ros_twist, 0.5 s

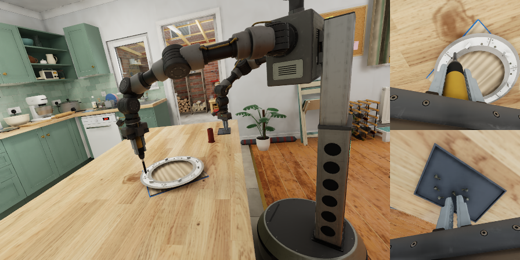R 555 -108 27, -1 -5 -100, 96 -29 0, 8. L 556 633 152, -1 0 -100, 0 -100 0, 30. Base. Camera -186 1061 440, 65 -71 -28, -76 -63 -15

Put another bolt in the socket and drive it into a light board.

right_twist: {linear: {x: 0.002, y: -0.005, z: -0.021}, angular: {x: 0.00, y: 0.00, z: 0.05}}
right_gripper: {position: 0.009}
left_twist: {linear: {x: -0.001, y: -0.001, z: -0.008}, angular: {x: 0.00, y: 0.00, z: 0.00}}
left_gripper: {position: 0.001}
cmd_vel: {linear: {x: 0.000, y: 0.000}, angular: {z: 0.000}}
